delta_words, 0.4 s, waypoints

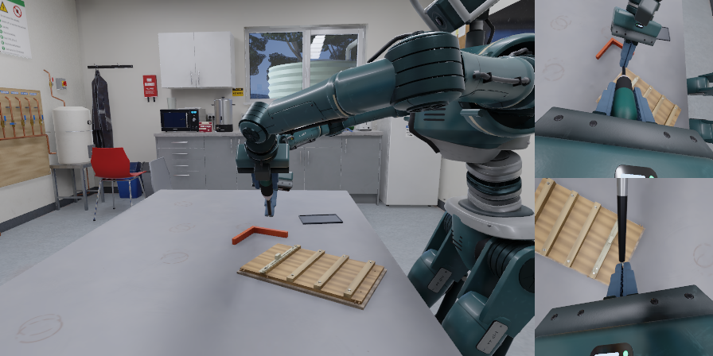R 3 277 932, -10 87 -48, -98 -17 -9, 2. L -4 168 805, 6 70 71, 100 0 -7, 30. Base. Camera 404, 0 19 98, 100 1 0

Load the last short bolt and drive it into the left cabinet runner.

R right 2 up 2 near 1 tipnear 4 cw 9 tipright 9 close 1 L down 3 away 4 tipaway 0 close 30 B500500500
